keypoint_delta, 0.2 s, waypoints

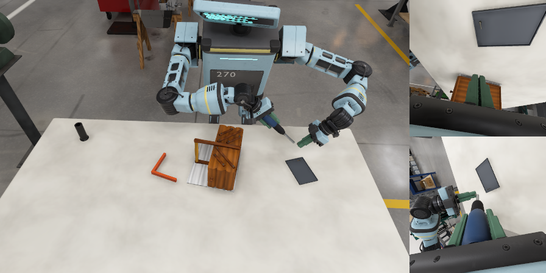R 294 797 860, 70 71 -3, -71 71 4, 34. L 444 923 852, -60 80 3, -7 -1 -100, 2. Base. Camera 1823, 0 71 70, 100 0 0

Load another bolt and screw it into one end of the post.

R499500500478524501525477499 L497495501500499505499499496 B500500500
